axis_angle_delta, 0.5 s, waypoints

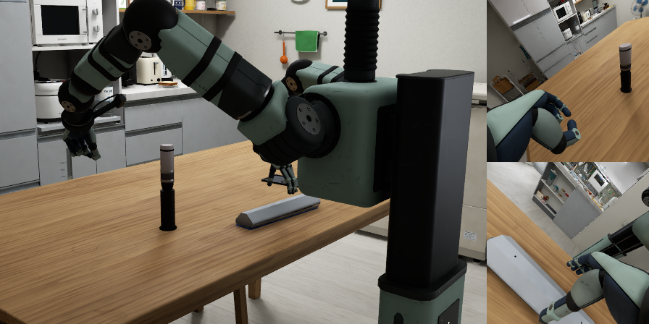R 468 -329 850, -1 -9 -100, -100 10 0, 81, tips 13 -9 104, 18 86 105, 3 87 105, -11 88 102. L 560 266 1016, -7 -36 -93, -98 19 0, 2, tips 14 -29 90, 15 -50 91, 6 -37 62, -9 -34 55. Base. Camera -544 1102 1326, 61 -76 -23, -78 -63 1

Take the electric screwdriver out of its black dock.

right position: 0.0 0.0 0.1; rotation: -0.35 0.66 0.67 0.6; gripper: 8.0; thumb: 0.0 0.0 0.0; index: 0.0 0.2 0.0; middle: 0.0 0.0 0.1; ring: 0.0 0.0 0.0
left position: 0.0 0.0 0.6; rotation: -0.87 0.33 -0.37 0.1; gripper: 0.1; thumb: 0.0 0.0 0.0; index: 0.0 0.1 0.0; middle: 0.0 0.0 0.0; ring: 0.0 0.0 0.0
base: 0.0 0.0 0.0
